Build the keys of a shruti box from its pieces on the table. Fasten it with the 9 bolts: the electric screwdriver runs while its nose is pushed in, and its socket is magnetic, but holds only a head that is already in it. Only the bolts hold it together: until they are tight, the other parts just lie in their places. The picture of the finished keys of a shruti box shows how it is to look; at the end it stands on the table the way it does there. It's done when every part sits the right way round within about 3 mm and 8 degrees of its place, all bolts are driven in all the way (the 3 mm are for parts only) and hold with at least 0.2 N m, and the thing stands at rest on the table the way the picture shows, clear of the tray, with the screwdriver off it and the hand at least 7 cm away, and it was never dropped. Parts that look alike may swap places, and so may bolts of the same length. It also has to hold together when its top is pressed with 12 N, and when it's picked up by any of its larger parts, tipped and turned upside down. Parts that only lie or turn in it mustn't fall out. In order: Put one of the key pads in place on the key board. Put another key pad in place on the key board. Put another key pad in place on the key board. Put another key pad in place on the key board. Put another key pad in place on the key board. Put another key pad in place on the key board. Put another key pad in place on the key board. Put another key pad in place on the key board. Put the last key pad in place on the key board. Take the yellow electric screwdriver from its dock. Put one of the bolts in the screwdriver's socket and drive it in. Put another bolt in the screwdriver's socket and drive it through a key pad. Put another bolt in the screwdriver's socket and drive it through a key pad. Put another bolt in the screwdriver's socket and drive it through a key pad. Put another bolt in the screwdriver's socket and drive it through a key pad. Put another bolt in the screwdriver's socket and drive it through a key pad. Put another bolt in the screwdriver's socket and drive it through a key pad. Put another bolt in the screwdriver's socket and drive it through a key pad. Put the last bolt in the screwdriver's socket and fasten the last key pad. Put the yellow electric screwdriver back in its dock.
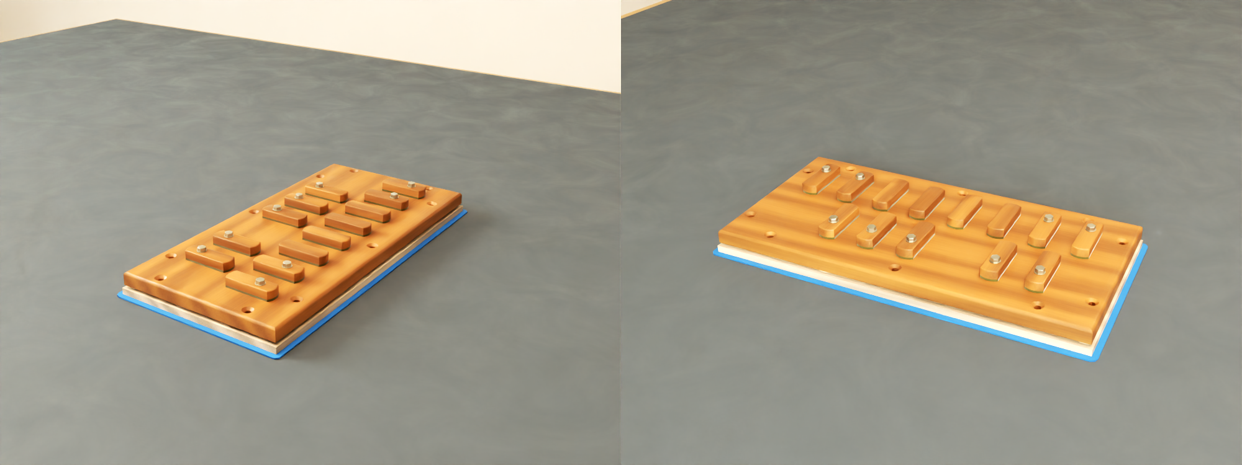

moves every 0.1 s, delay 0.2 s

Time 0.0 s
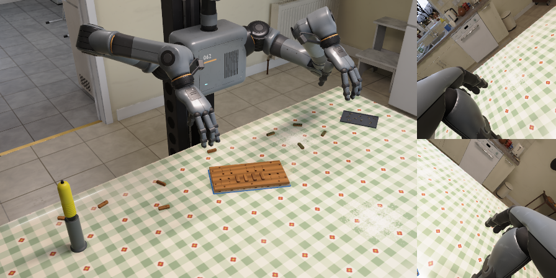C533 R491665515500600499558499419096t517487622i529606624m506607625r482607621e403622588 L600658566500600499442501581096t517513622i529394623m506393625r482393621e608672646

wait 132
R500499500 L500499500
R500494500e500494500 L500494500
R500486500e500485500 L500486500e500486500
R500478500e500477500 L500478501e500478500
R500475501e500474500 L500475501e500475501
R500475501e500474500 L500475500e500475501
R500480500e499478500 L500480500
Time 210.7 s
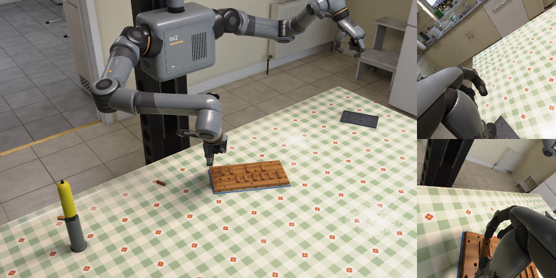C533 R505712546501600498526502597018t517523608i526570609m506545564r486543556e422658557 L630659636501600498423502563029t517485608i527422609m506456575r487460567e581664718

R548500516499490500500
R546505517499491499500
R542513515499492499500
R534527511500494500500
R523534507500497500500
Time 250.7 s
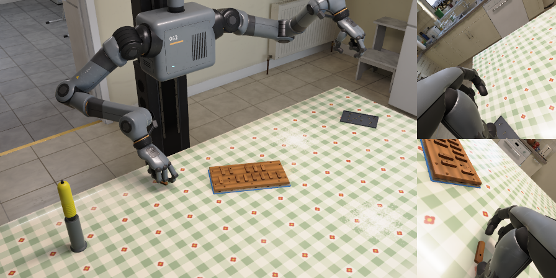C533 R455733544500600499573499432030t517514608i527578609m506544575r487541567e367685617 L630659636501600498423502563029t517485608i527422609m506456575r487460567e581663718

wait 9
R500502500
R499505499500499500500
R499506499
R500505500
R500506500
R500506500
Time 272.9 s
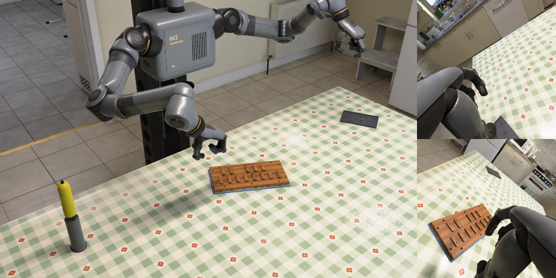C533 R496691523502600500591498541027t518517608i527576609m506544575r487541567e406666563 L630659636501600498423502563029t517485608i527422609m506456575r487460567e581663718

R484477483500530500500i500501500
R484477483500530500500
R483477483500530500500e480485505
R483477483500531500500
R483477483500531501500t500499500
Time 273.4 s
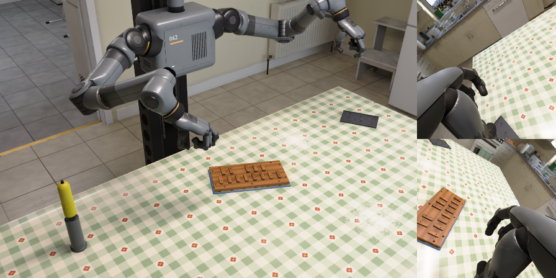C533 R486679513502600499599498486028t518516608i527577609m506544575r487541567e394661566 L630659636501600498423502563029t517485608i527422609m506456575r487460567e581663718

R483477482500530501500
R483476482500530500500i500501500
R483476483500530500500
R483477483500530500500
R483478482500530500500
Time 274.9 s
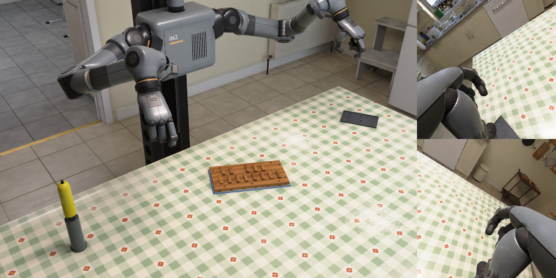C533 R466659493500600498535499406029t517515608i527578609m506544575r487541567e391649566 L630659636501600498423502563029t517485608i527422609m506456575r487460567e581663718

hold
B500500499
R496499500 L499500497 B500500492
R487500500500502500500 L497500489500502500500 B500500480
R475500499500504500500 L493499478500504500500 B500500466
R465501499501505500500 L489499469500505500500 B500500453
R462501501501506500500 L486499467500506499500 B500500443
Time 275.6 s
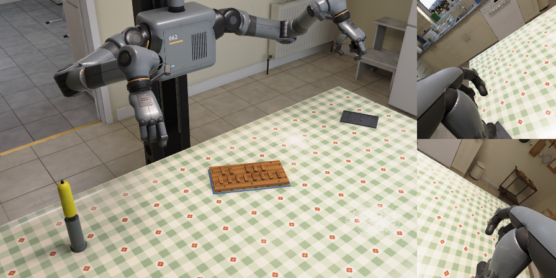C533 R452659494499600498527499404029t518515608i527578609m506544575r487541567e382648572 L627659623500600498428502569029t517485608i527422609m506456575r487460567e584662709

R466500504500505500500 L486499470500506499500 B500500435
R473499506500504500500e486501514 L488499477500504500500e502501479 B500500429
R479499506500504500500 L490500483500503500500 B500500425
R485500505e496509506 L491500487499503500500 B500500424
R491500504500501500500 L494499493 B500500424
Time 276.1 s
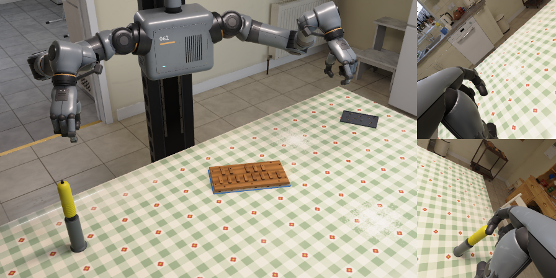C533 R391659506499600499494499400029t517515608i527578609m506544575r487541567e351647603 L599659572500600499454501589029t517485608i527422609m506456575r487460567e588661667

Re502509498 B500500426
R502498500 L502499503e498500502 B500500432
R509499496500499501500e504503491 L507501507500498500500 B500500441
R516500490500497501500 L514502511500497500500 B500500450
R521500485500496500500 L520501514500496500500 B500500461
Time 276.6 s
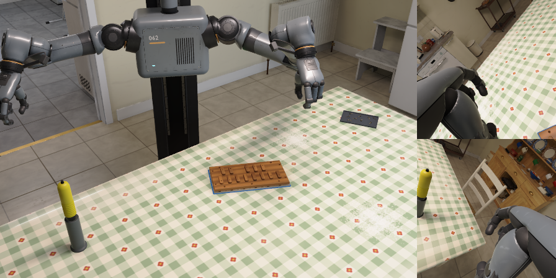C533 R348659530499600499468499405029t517515608i527578609m506544575r487541567e336651633 L566659539500600498480502598029t517485608i527422609m506456575r487460567e580663633

R525499482500496500500e506495482 L524499517500495500500e507498520 B500500474
R527499481500495500500 L527500520500495500500 B500500487
R529499480500494500500 L528500521500495500500 B497500497
R527500482500495500500e507499480 L525501518501495500500 B487500501
R518499488499497500500 L516499512500496500500e505499513 B475500501
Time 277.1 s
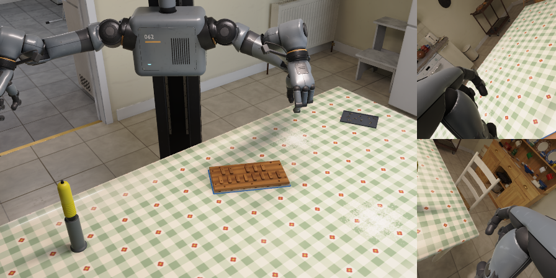C533 R348659531499600500468500405029t517515608i527578609m506544575r487541567e336650633 L566659539500600498480502598029t517485608i527422609m506456575r487460567e579664633

R508498498499498500500 L507497510 B463500500
B452500499
B444500499
Re499496502 B439500499
R501499500 L501500501 B436500500
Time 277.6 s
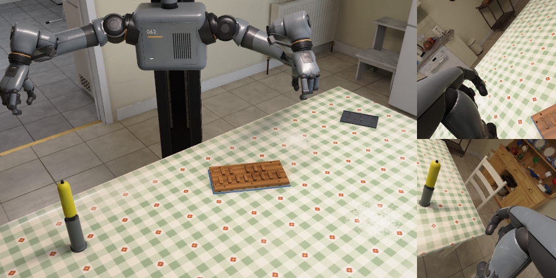C533 R354659548499600500472499404029t517515608i527578609m506544575r487541567e338650651 L571659563500600498476502597029t517485608i527422609m506456575r487460567e581664658

B435500500
L501500501 B438500500
R500499500 B444500500
B451500500
B461500500
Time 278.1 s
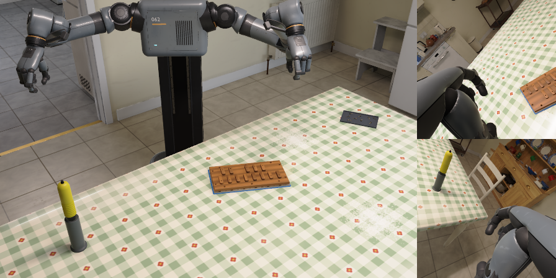C533 R355658582499600499472499404029t517515608i527578609m506544575r487541567e338649684 L572659597500600497476503597029t517485608i527422609m506456575r487460567e582664691

B472500500
B485500500
R500502497 L500501498 B498500503
R505502493500499500500 L504502501501499500500 B510500513
R515502486500497500500 L513502507501497500500 B520500527
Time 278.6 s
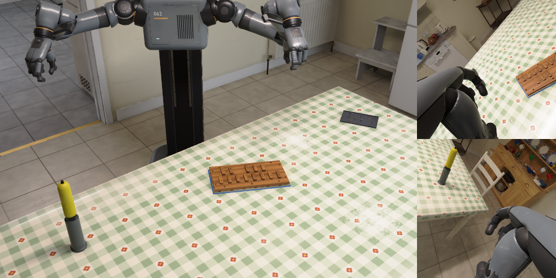C533 R355658595499600499472499404029t517515608i527578609m506544575r487541567e339649697 L573658611500600497476503597029t517485608i527422609m506456575r487460567e582664704

R527501481501495500500 L523502516501495500500 B529501542
R534500480501494501500 L528502523500494501500 B537502555
R535500482500494501500 L526502524500494501500 B544503564
R530500486500496500500 L519502521501495500500 B549503568
R521501491500497500500 L511501516501497500500 B552503571
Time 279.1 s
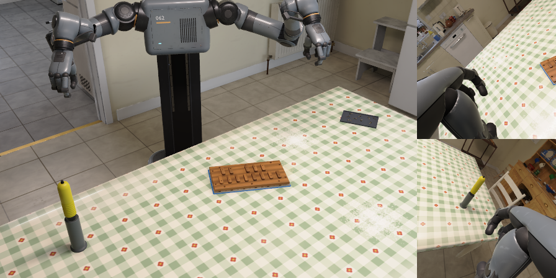C533 R396659556499600499496499400029t517515608i527578609m506544575r487541567e357650651 L603659625500600497453502588029t517485608i527422609m506456575r487460567e588667716

R513501495500498500500 L506500512501498500500e499507503 B554504573
R508500498499498500500 L504499508 B552504573
L503500503 B549503568
R494498503499501500500 L499499496500501500500 B544503559
R483498504500503500500 L494499488500502499500 B537502550
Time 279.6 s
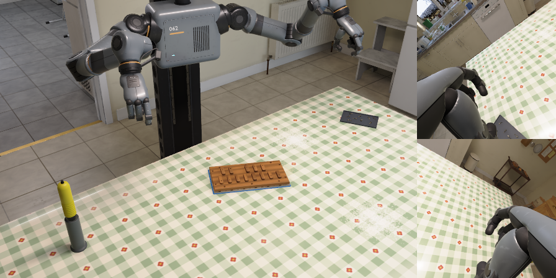C533 R460659517499600499527499404029t517515608i527578609m506544575r487541567e394652596 L636659645500600498428501570029t517485608i527422609m506456575r487460567e593670725

R475499503500504499500 L492498481500503499500 B528501538
R469499502500505499500e478495511 L491499475500505500500 B519501524
R464499502500505500500 L490498470499506500500 B509501511
R463498502500505500500 L489498470499505499500
R468499502500505500500 L489498475499505499500
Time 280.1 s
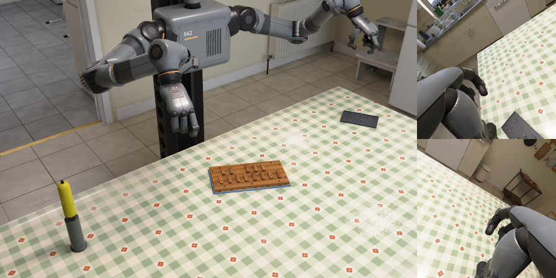C533 R477659505499600499532499405029t518515608i527578609m506544575r487541567e404650580 L645659643500600499425501566029t517485608i527422609m506456575r487460567e598666724

R479499502 L493498484
R492500500500501500500 L499501492
hold
hold
hold
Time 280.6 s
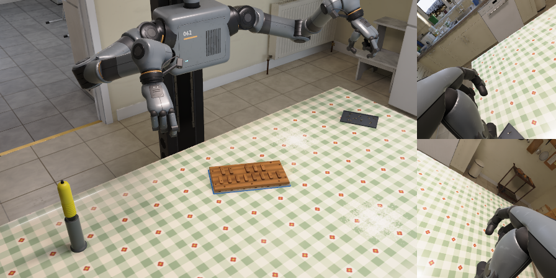C533 R467659505500600499528499404029t517515608i527578609m506544575r487541567e398649584 L642659635501600498428502569029t517485608i527422609m506456575r487460567e600664719

L498499500
R499500500 L499499499
R500500500 L500500500 B500500500
hold
hold
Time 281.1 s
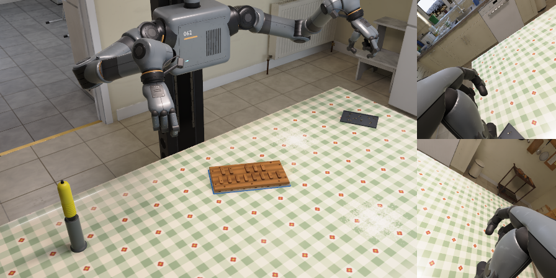C533 R467659506500600499528499404029t517515608i527578609m506544575r487541567e398649584 L642659635501600498428502569029t517485608i527422609m506456575r487460567e600664720

hold
hold
hold
hold
hold
L500500500
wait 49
R495501498499499502500 L504502504
R485502494498498506500 L510507511
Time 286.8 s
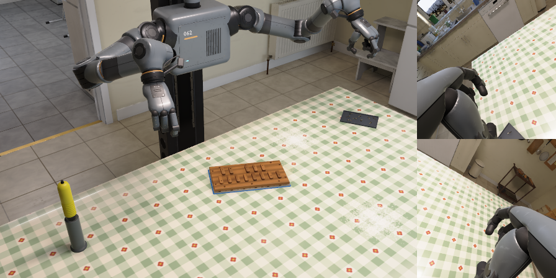C533 R467659506500600499528499404029t517515608i527578609m506544575r487541567e398649584 L642659635501600498428502569029t517485608i527422609m506456575r487460567e600664720

R478504491496497513500 L515516517
R475507490493495520500 L519526521
R475510490491493525500 L521533523
R475512491490492527500 L522535524
R474512491489492526500 L522534524
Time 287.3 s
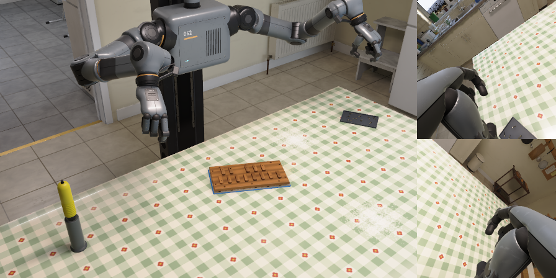C533 R455662501472595488536499407029t518515608i527578609m506544575r487541567e396646585 L650669644501600498428502569029t517485608i527422609m506456575r487460567e596671726

R473513492488492526500 L521534524
R473513492487493525500 L520534524501501500500
R474514491487493525500 L520535523
R474514491486492524500 L519536520
R473514491486492524500 L516540517
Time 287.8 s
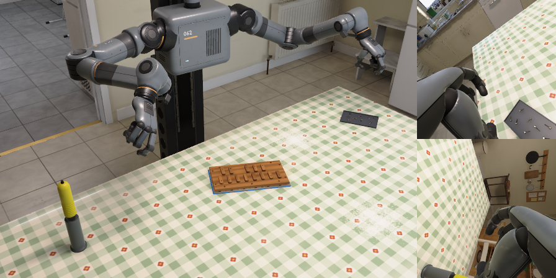C533 R440667495435567463549499413029t518515608i527578609m506544575r487541567e389644590 L662688657500600498428502570029t517485608i527422609m506456575r487460567e589678732

R471514490485493524500 L511543514
R470515489484493523500 L507544509
R470520489483492522500 L505541506
R470527489483493521500 L503533503
R474536490487494517500e498516503 L502521502
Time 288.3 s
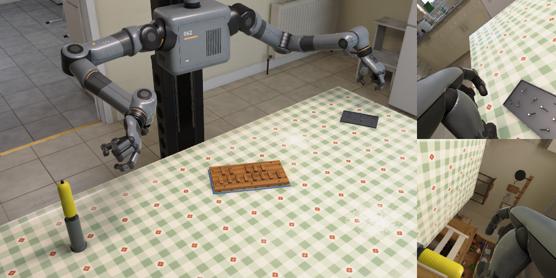C533 R424673489423521440561499421029t518515608i527578609m506544575r487541567e383643596 L668711663500600498428501570029t517485608i527422609m506456575r487460567e583684734

R481543492493496510500 Le498501501
R488541495497498504500
R492533497 L500499500
R495522498
R498509499 L500500500
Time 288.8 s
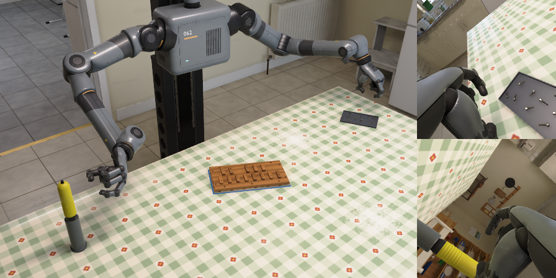C533 R415693485425499434566500425029t518515608i527578609m506544575r487541567e384653597 L669716664501600499428502570029t517485608i527422609m506456575r487460567e582685734

hold
hold
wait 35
Rt500497505i500504507m500500507r500499502
Rt499490512i501514513m500505524r500500518
Rt499479514i502523514m500530544r499516543
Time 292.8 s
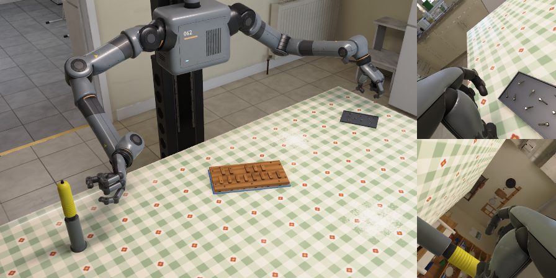C533 R415695485425499434566500425029t518515608i527578609m506544575r487540567e384654597 L669716664501600498428502570029t517485608i527422609m506456575r487460567e582685734

Rt500476509i502522507m500552541r497547552
Rm500553525r495560536
Ri500505499m500538507r496548513
Rt500497499m500519500
Rm500508500r499512498
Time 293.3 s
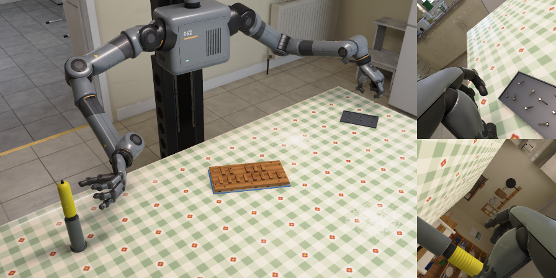C533 R415695485425499434566500425094t517489622i529605624m506594625r484588623e384654597 L669716664501600498428502570029t517485608i527422609m506456575r487460567e582685734

Rr499508499
R497500499t500502501i500497501m500498500r500503499
R489500492
R479500484t500501501i500499501m500499500r500499500
R471500478t500499500i500501500m500502500r500502500
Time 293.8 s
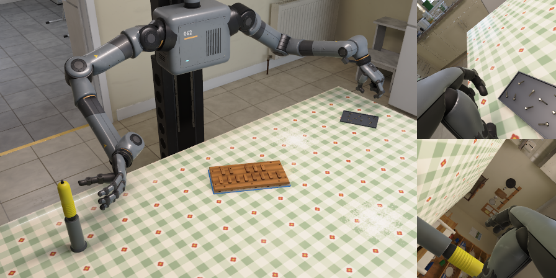C533 R414695484425499434566500425096t517488622i529605624m506606625r482605621e384654597 L669716664501600498428502570029t517485608i527422609m506456575r487460567e582685734

R468501476499500500500t500498499i500502499
R469501477
R473500479
R477499482i500501500
R481499485
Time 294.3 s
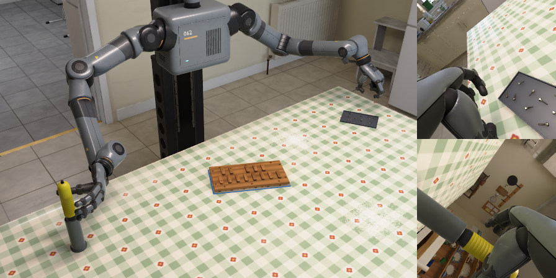C533 R398695473425499434566499425096t517487622i529606623m506607625r482607621e386657595 L669716664501600498428502570029t517485608i527422609m506456575r487460567e582685734

R489500492
R497500498
hold
hold
hold
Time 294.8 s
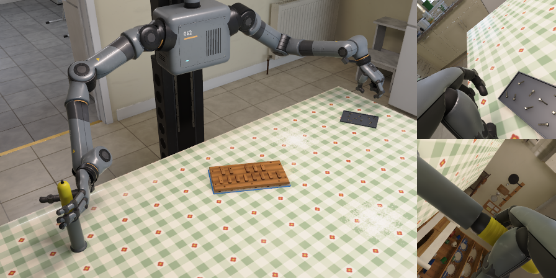C533 R392695468425499434566499425096t517487622i529606623m506607625r482607621e388658594 L669716664501600498428502570029t517485608i527422609m506456575r487460567e582685734

hold
R499500499
R497500497
R497500496
R496501497
R496500497
R496500497
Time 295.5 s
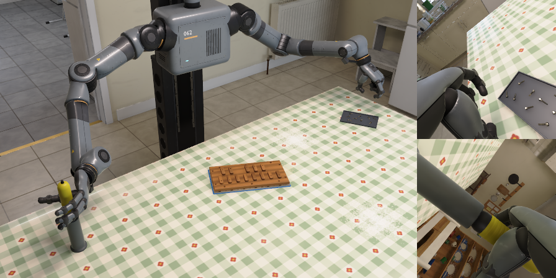C533 R391695466425499434566499425096t517487622i529606623m506607625r482607621e388658594 L669716664501600498428502570029t517485608i527422609m506456575r487460567e582685734

hold
R499500499
hold
hold
hold
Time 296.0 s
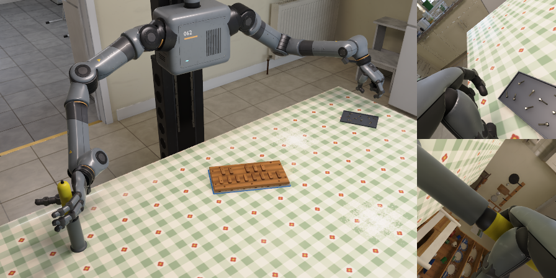C533 R389695465425499434566499425096t517487622i529606623m506607625r482607621e389659593 L669716664501600498428502570029t517485608i527422609m506456575r487460567e582685734

Rt500498500
Rt501501501i499491503m500498500
Rt507521505i496461500m500481498r501489502
Rt514547500i495436476m500443479r504453493
Rt517566487i496444445m500437452r505433466
Rt512555480i499473444m500456448r504444442
Rt507530483i501497465m500486463r501475446
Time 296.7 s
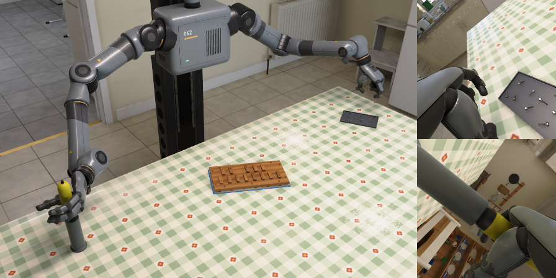C533 R389695465425499434566499425004t530528624i524543602m506554606r486562614e389659593 L669716664501600498428502570029t517485608i527422609m506456575r487460567e582685734

Rt502516487i501503486m500499483
Rt501509492m500501488r500502487
Ri501505490m500502488r499503488
Rt500503497i501505489m500503488r499504487
R503496501t500503498i501506488m500504489r499506488
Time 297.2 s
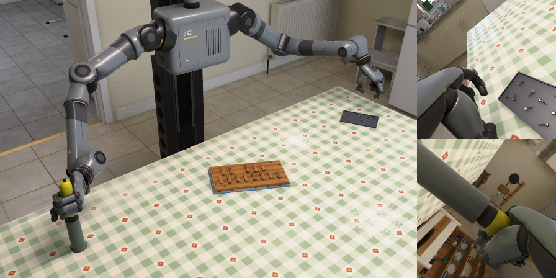C533 R389695465425499434566500425000t537559605i524538574m506538574r488534569e389659593 L668716664501600498428502570029t517485608i527422609m506456575r487460567e582685734

R502488501i501506487m500505488r499507487
R501480500i501507487m500505486r499507487
R499474500i501508487m500506487r499508486
R499470499i501508487m500506486r499509486
R499462499i501508486m500507486r499510486e493476502
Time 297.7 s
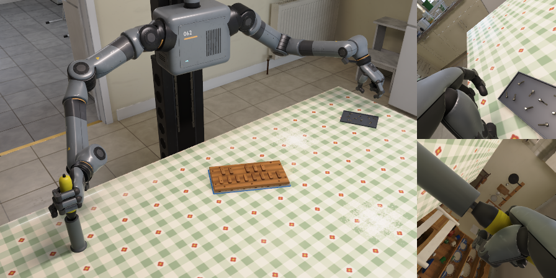C533 R389689465425498434566500425000t538558605i524537572m506537572r488533567e387655594 L669716664501600498428502570029t517485608i527422609m506456575r487460567e582685734

R500457499m500508485r499510485
R500454500
R500458500i501508486m500508485
R500465499r499510485
R500477499m500509485
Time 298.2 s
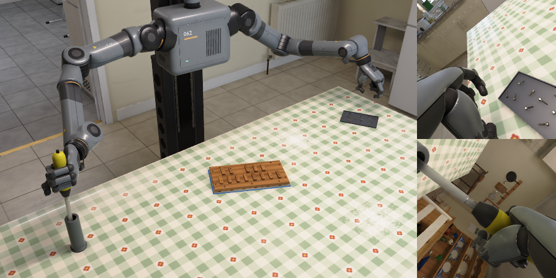C533 R389667464425498434566500425000t538558605i524537571m506536571r488533566e384643596 L669716664501600498428502570029t517485608i527422609m506456575r487460567e582685734

R500489500i501508486
Rm500509485
hold
hold
Rm500509485
hold
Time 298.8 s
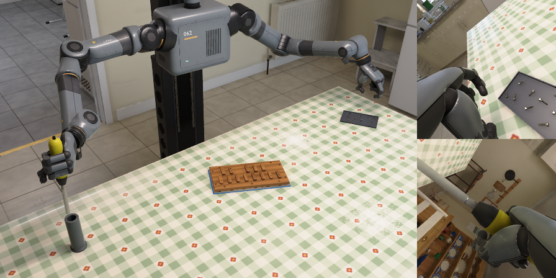C533 R389662464425498434566500425000t538557605i524536571m506536570r488532565e383640596 L669716664501600499428502570029t517485608i527422609m506456575r487460567e582685734

Ri501508486
hold
hold
R500499501501500499500
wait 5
Rm500509484
hold
hold
hold
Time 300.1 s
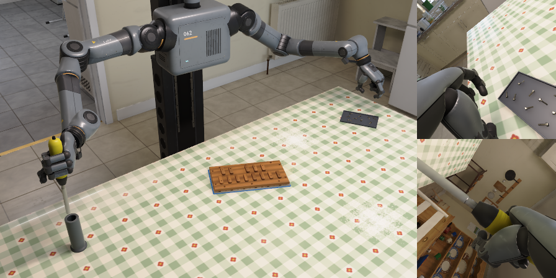C533 R389662464425499434566500425000t538557605i524536571m506536570r488532565e383640596 L669716664501600499428502570029t517485608i527422609m506456575r487460567e582685734

Rm500509485
hold
hold
hold
hold
hold
hold
hold
hold
hold
hold
hold
hold
hold
hold
hold
hold
hold
hold
Rm500509486
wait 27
Ri501508485
hold
hold
hold
Ri501508486
hold
hold
R501493500 L497498500500499500500t500496499i500504500
R501481500m500510486 L490493498500497500500i500504499r500500499
R503467501 L484491497500495500500t500490498i499509497m500500497r500500497
R505456503 L481493497500493500500t501484497i499515495
R511454507 L480501497500492500500t501484496i499514495m500500497r500500497
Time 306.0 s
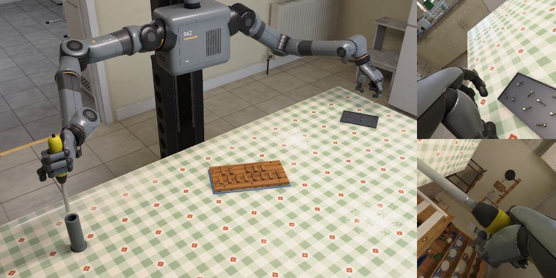C533 R389657464425499434566500425000t538557605i524536571m506536570r488532565e383636597 L666714663501600499426502567024t517482607i527426608m506456575r487460566e581686735

R522460514500498499500 L480511495499492500500t502483495i499514495m500500497r500500497
R533471520500496500500 L482522496500493500500t501491498i500507499m500500497r500500497
R540483523501494500500 L487533499t501491498i499508499m500500497r500500497
R543492523501493499500 L493537501500499501500t500492498i499507499m500500497r500500497
R545497524501493499500 L497533501t501491497i499509498m500500497
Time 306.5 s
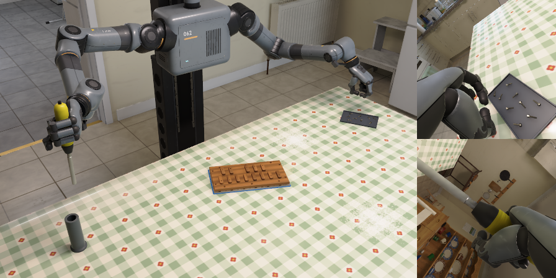C533 R400637470428499431569500428000t538557605i524536571m506536570r488532565e382624602 L655720661502600499418502557000t519461603i525444602m506456569r487460561e573692737

R545499525501493499500r499511487 L499523499t501490496i499510496m500500497r500499497
R543500526501493499500 L499511500t498508504i500496505m500500503r500500502
R543500526501493499500 Lm500501508r500500507
R543499525501493500500 Lt499507504r500501508
R543499525501493500500 L500500500m500500505
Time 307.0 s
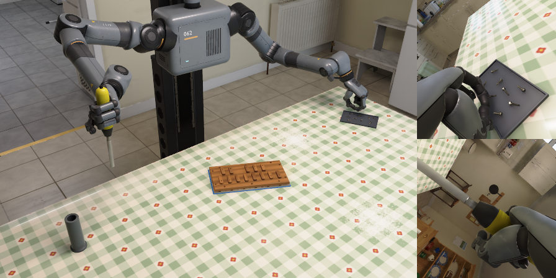C533 R425636483438500422578500438000t538557605i524536571m506536570r488532565e382618605 L654732661501600499418501557000t518460605i525446606m506456568r487459559e570695737

R543499524501493499500 Lt500501501m500499502
R543499524501492499500 Li500499500
R543499525501492500500
R543499525501493500500e504515488
R544499525501493500500
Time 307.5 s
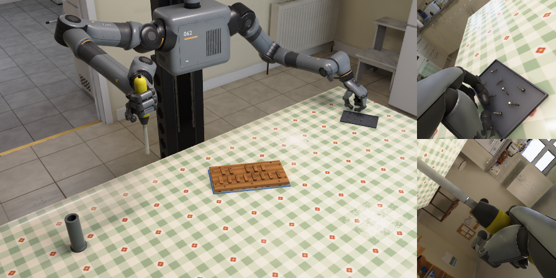C533 R449636496449501414586501449000t538557605i524536571m506536570r488532565e382622602 L654732661501600499418501557000t517465608i525442609m506456575r487460566e570695737

R545499525501493499500
R544500526501493499500
R544500526501492500500
R544500525501492500500
R543499524501493500500e521521479
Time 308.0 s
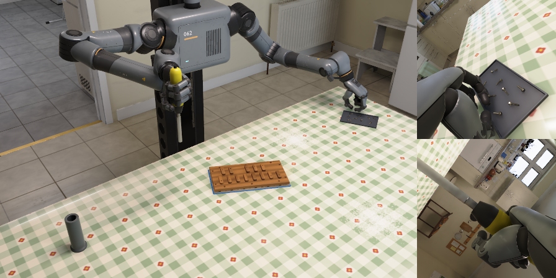C533 R473637510461502408592501461000t538557605i524536571m506536570r488532565e387634593 L654732661501600499418501557000t517466608i525442609m506456575r487460566e570695737

R543499524501493500500 Le500499501
R544498525501492500500e527519480
R543497526501492499500i501508487 Le499496500
R542501525501493500500e532519481
R544501524501493500500
